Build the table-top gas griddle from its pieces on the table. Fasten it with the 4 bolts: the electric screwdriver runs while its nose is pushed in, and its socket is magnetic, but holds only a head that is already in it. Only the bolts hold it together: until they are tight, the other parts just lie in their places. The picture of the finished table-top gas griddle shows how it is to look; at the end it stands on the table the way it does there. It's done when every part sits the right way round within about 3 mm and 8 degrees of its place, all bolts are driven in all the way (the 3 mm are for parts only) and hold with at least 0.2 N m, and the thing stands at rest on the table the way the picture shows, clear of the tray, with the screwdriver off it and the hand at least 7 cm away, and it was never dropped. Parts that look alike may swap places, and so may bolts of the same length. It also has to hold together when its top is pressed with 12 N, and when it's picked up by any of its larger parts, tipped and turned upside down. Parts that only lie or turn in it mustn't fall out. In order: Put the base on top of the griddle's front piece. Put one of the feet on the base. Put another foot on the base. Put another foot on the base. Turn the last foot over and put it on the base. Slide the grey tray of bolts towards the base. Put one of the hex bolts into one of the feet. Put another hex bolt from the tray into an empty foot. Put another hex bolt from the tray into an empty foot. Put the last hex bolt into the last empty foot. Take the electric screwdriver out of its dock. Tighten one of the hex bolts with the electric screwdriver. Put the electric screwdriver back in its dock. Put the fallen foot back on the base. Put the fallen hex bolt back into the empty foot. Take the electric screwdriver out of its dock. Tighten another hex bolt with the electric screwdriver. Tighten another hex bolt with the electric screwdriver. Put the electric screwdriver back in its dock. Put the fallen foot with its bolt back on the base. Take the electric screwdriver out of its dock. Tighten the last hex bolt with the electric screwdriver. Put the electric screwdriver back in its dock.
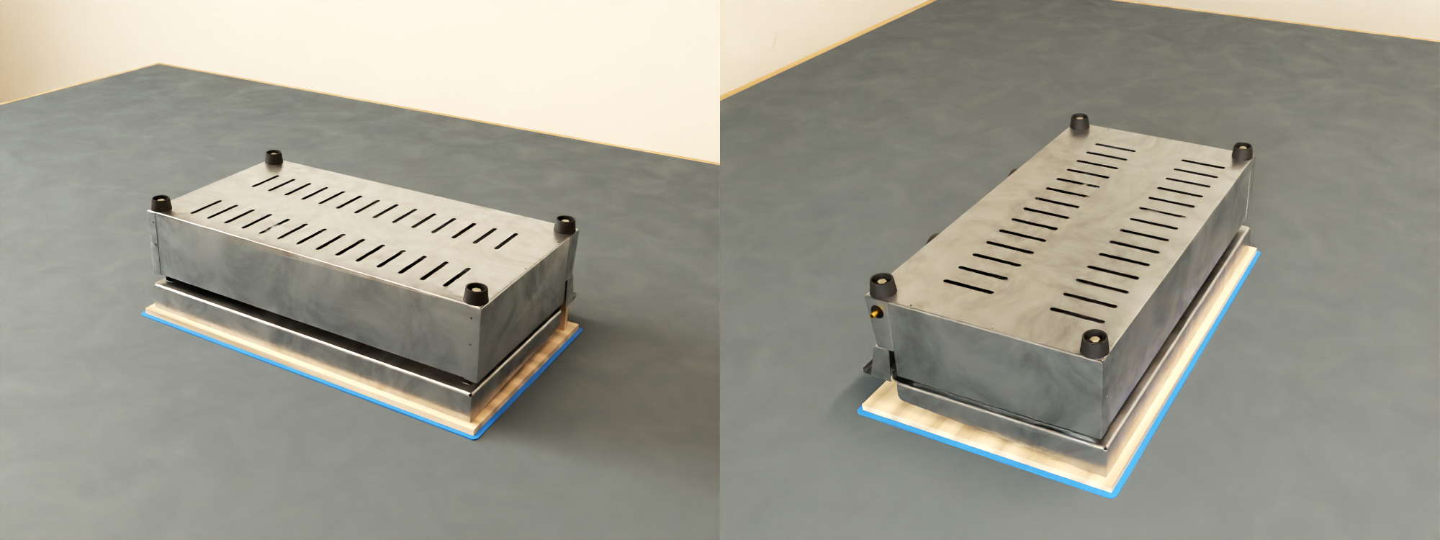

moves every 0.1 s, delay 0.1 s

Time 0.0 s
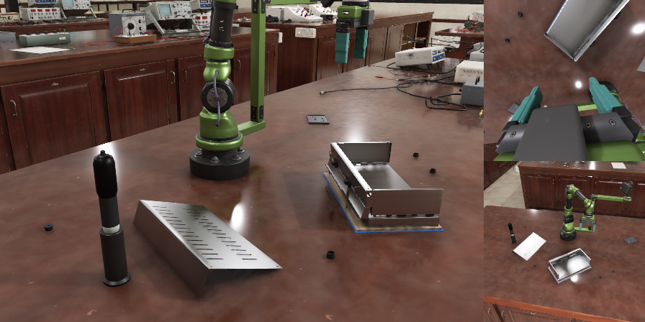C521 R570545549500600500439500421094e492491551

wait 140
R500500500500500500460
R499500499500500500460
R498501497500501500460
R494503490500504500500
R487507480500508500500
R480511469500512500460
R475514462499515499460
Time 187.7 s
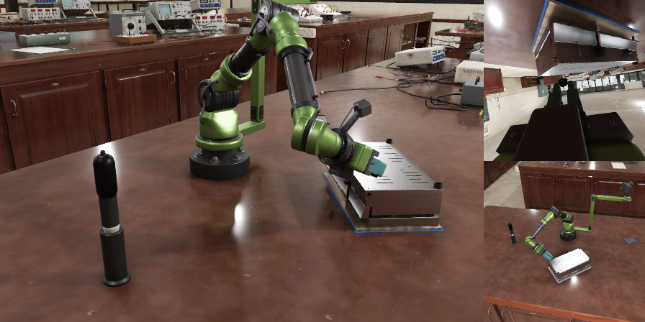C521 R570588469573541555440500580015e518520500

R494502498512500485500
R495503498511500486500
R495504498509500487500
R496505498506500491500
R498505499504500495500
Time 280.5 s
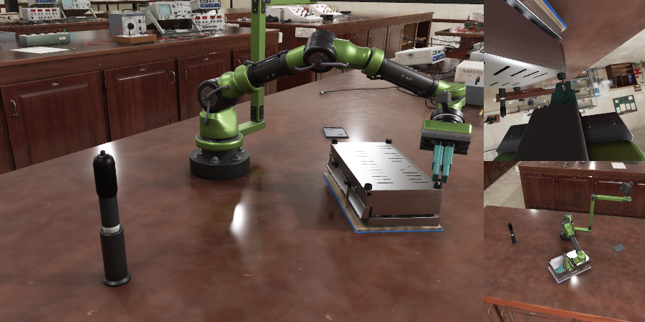C521 R601593465469558425592500462006e545536516

R499501500
hold
R499500499
R500501499
R501501499
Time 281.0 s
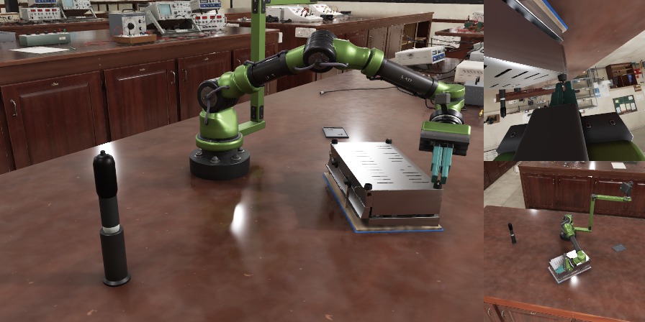C521 R601593465469558425592500462006e545535515

R502501500499500500500
R502500501498500501500
R501500501
R500500501499500500500
R499500501499500500500
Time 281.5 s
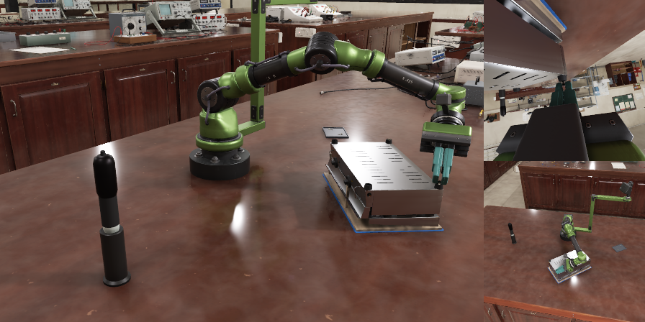C521 R602593465468556424592500462006e546536516

R498500501499500501500e499501498
R499500500497500502500
R500500499495500502500
R501500499495500502500
R501500500495500502500
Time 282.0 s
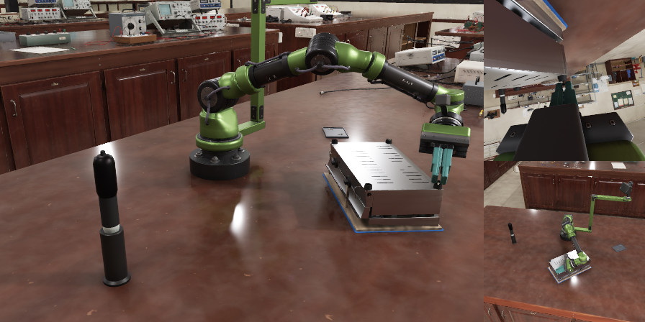C521 R601593465467551421592500462006e547538517

R502500501494500502500
R502500502494500502500
R501500503495500502500
R500500503495500502500
R500500502494500503500
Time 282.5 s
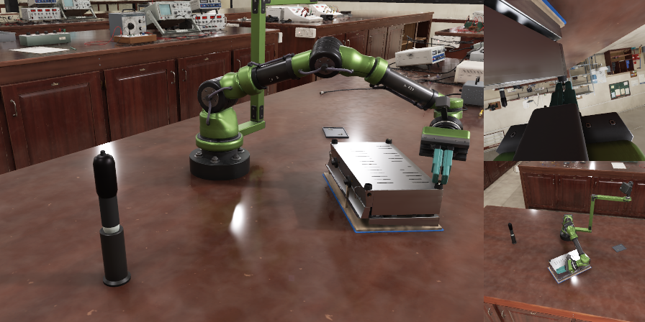C521 R602593466465542416592500461006e550540521

R500500501493500504500
R500500501494500503500
hold
hold
hold
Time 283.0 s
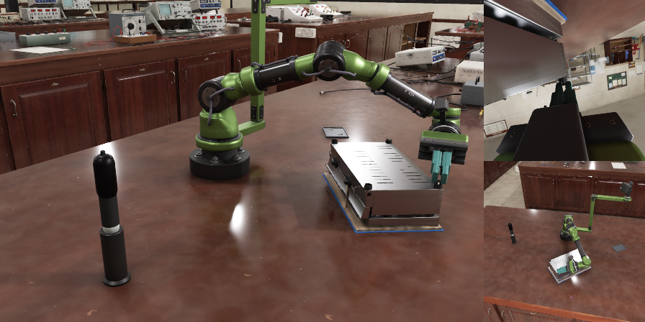C521 R602593467464533413592500462006e552542523

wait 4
R500501500
R500501500500500500514
R500501500500500500504
hold
hold
R500499500
R501495499501500499500
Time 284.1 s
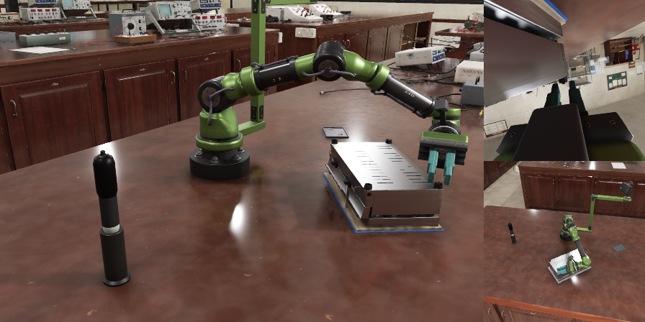C521 R602593467464533413592500462015e552542523

R503491497503500498500
R509489494507500497500
R516490490511500495500
R520494488514500494500
R520496488514500494500
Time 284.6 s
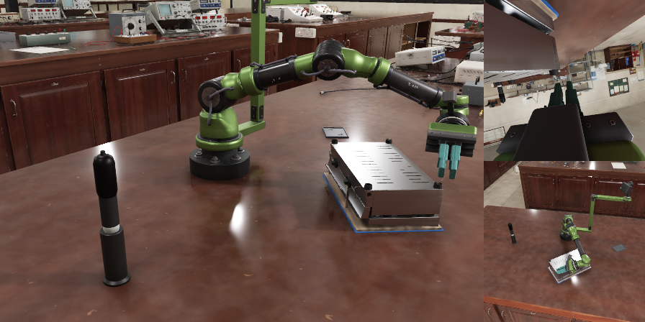C521 R607589464466545418592500461010e552544522

R515497492510500496500
R508498495506499497500
hold
hold
R501500500500500500500
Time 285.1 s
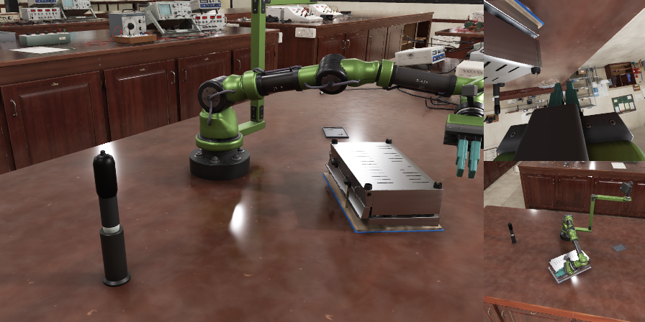C521 R612588460469558425592500462010e554549522

hold
hold
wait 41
R500500500500500500504
R501500502
R502500504500499500500
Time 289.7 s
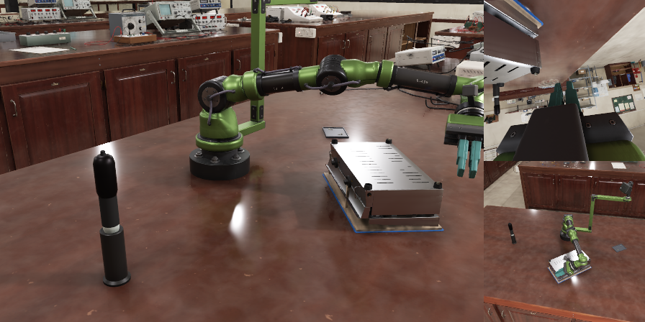C521 R612588460469558425592500462010e555550523

R506502514502495500497
R512503525504492499500
R517505538506488498500e493479500
R520506547507486498500
R520506551507485498500
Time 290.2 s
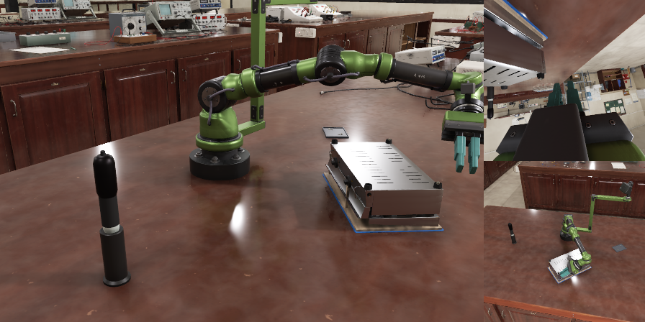C521 R618589473480563425597500475011e552541524

R518507553508484499500
R515507553508484499500e495486503
R514507554508484499500
R512507554508484500500
R509506555508484501500e498493505
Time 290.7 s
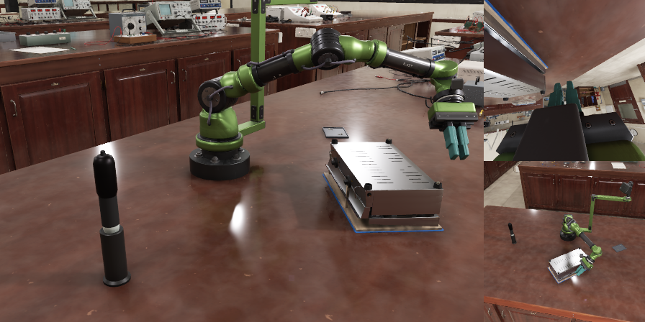C521 R626593502503573432600500504011e550534527

R507507555508484501500
R505507555508483501500
R503507555508483502500
R500507554508484503500e501499504
R497508555508484503500
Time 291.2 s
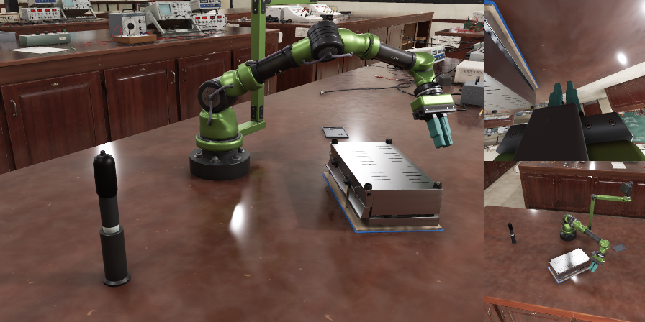C521 R629596531519582446594500534011e550531529

R495507555507483504500
R493506555507483504500
R490506554507483504500e503503505
R488507554507483505500
R486507555507483506500
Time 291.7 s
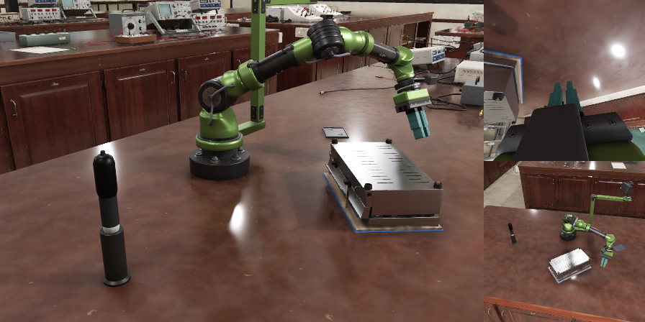C521 R625600561527590465579500561011e551532533

R483506554506482506500
R480506551506482506500e505505508
R478507550506483506500
R477507549505483507500
R475506548504483507500e506506514
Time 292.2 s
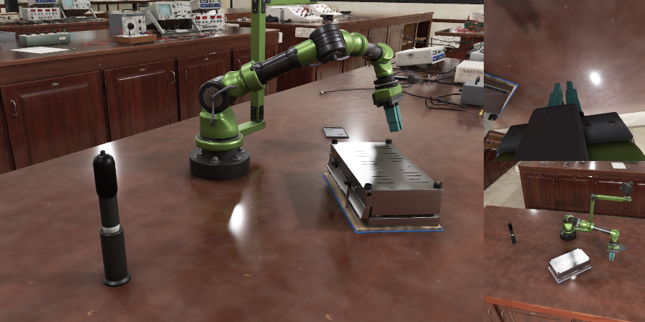C521 R614603589525595483555500583011e553534539

R473506546504483508500
R471506543504483508500
R469506542503483508500e505507514
R467506541503482508500
R466506540502482508500
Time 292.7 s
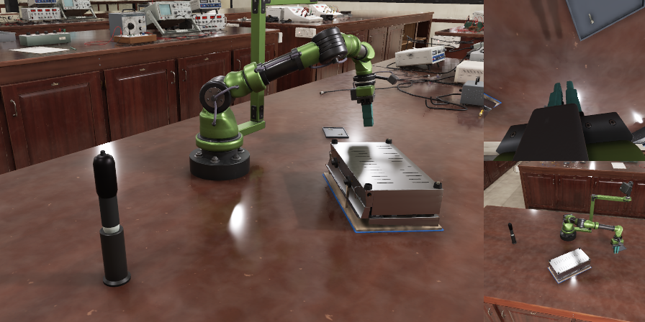C521 R599607612514599496526501597011e556537547

R466506537502483508500
R466506533501484508500e504509519
R472508526501487507500
R480510518501491505500
R489510510500495502500
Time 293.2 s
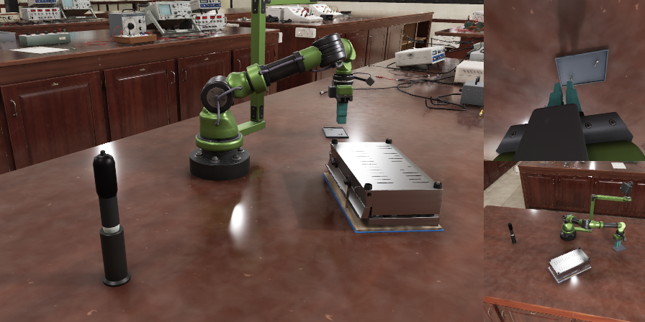C521 R582610629501600500498500600011e557541557

R495507504
R499503500500499500500
hold
R501500500
hold
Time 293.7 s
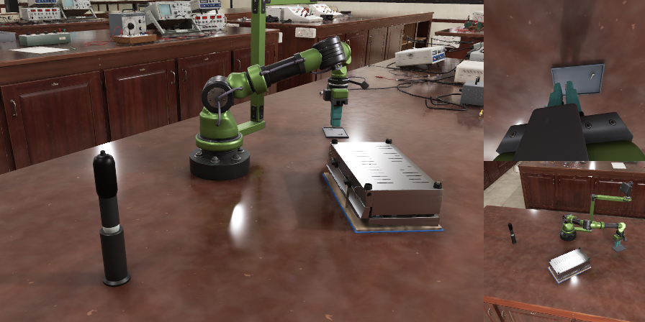C521 R580613631500600500494500600011e558542558

R500500500
hold
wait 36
R501501500
R503503501500501500500
R508508501
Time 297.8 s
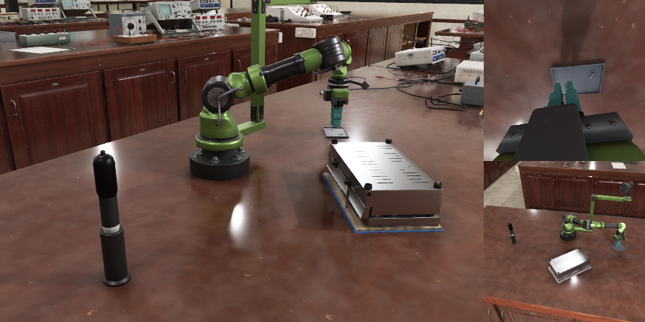C521 R581613631500600500495500600011e558542558

R513513500
R513515500500501500500
R510515501
R506512501
R502508500
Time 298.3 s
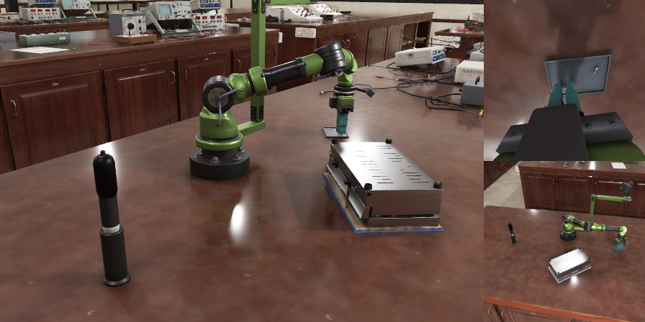C521 R586620631500600500496500600011e559547560

R500504500
R500502500
hold
R500501500
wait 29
R500501500500500500489
hold
hold
hold
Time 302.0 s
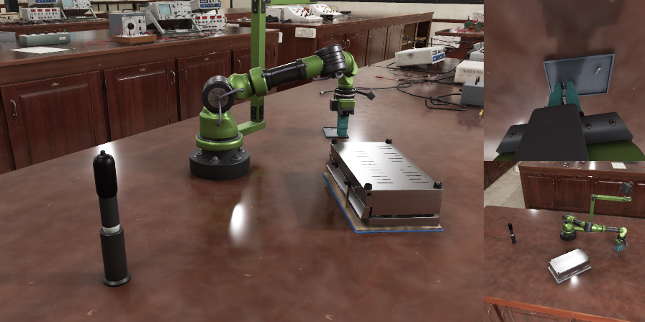C521 R586621631500600500496500600010e559548560

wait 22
R500500500
hold
R499498500
R497494500e500500497
R494492500
R491496500
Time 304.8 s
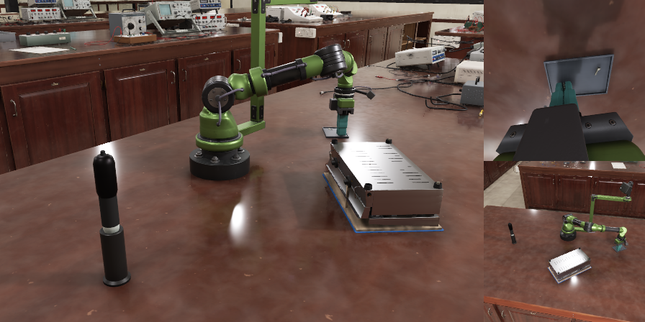C521 R585620631500600500496500600006e559547559

R490500500
R494504500
R498506500
R500505500
hold
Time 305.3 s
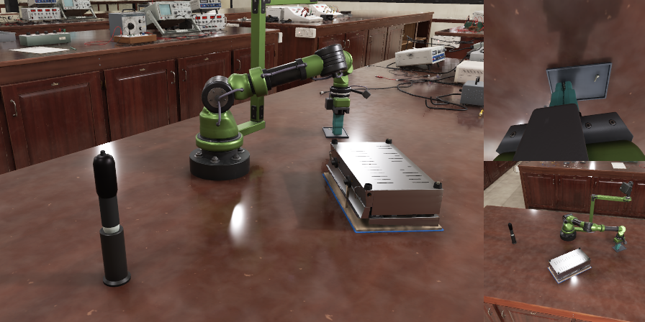C521 R582621631500600500496500600006e559547559

R500501500
R500501500500500500514
R500500500500500500505
hold
hold
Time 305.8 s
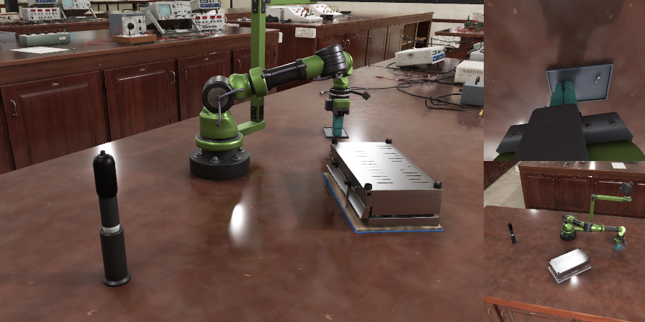C521 R582621631500600500496500600010e559547559

hold
hold
hold
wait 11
R503499500
R506499500
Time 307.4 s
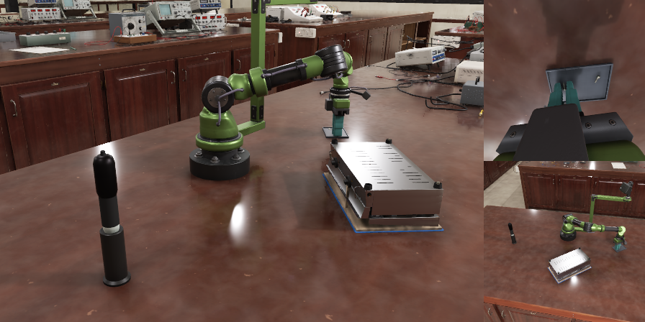C521 R582621631500600500496500600011e559547559

R507500500
R506502500
R504502500
R502501500
hold
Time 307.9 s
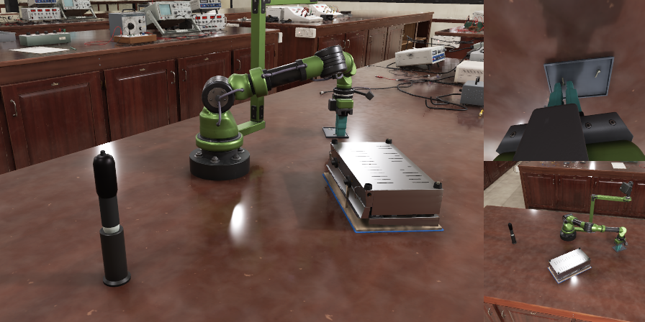C521 R585621631500600500496500600011e559548560

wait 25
R500500500500500500489
hold
hold
hold
hold
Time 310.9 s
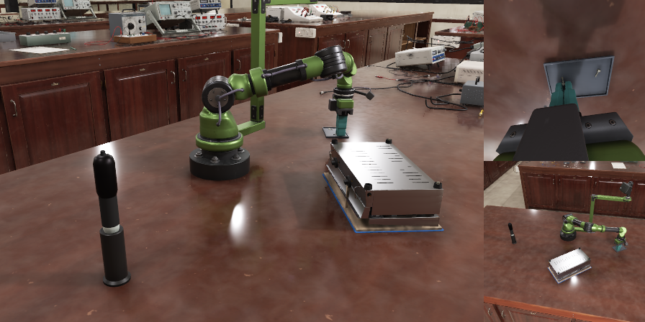C521 R585621631500600500496500600006e559548560

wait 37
R500499500
R500495499500501500500
R500489497500502499500
R499485490500505497500
R498484480500509494500
R498486473499513492500e495483472
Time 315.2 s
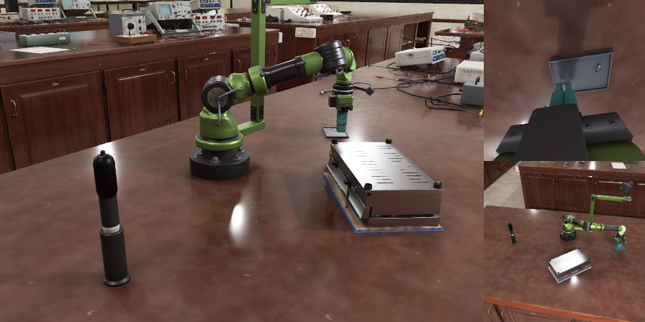C521 R585616627505600500504500600006e558542555

R498488469499515491500
R497489466498516490500
R497489465497516490500
R497489465496516491500e488481480
R497488465496516491500
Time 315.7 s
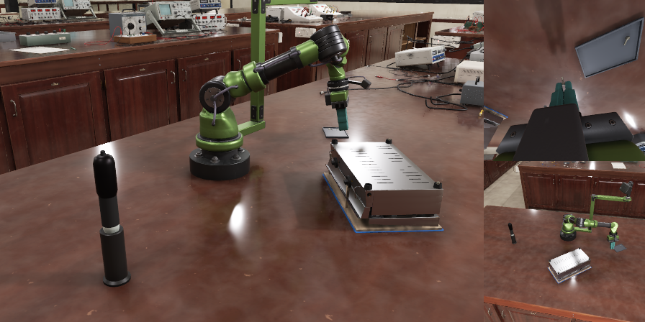C521 R584610609522597493532500595006e553532541

R496488465496516490500
R496488465495516491500e486481487
R496489464494516491500
R496489464494517492500
R496488464493517492500
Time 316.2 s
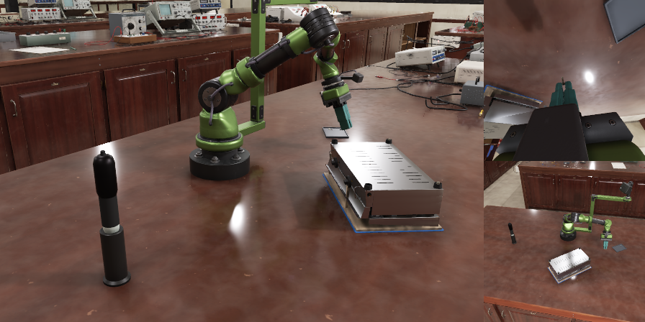C521 R582603590534591476559500581006e545522534

R495488464493516492500e486485495
R495489463492516493500
R495489463492516493500
R494488463491516494500
R493487463491516494500e487488500
